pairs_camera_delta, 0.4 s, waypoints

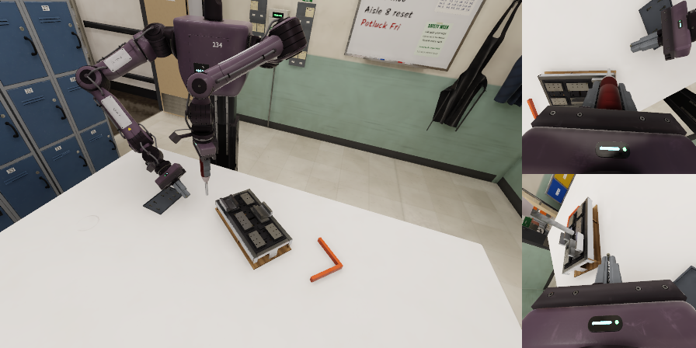R -300 82 948, 66 75 -5, -75 66 2, 2. L -194 -15 824, -9 79 61, -44 -58 69, 33. Base. Camera 753, 9 -79 -61

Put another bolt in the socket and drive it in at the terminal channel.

R: position x=+31 y=-3 z=-13 rotation rx=-30.4 ry=-14.0 rz=-5.0 grip=-1 | L: position x=-15 y=-8 z=+4 rotation rx=-0.7 ry=+4.6 rz=+3.9 grip=-10 | base forward=+0 left=+0 turn_left=+0.0
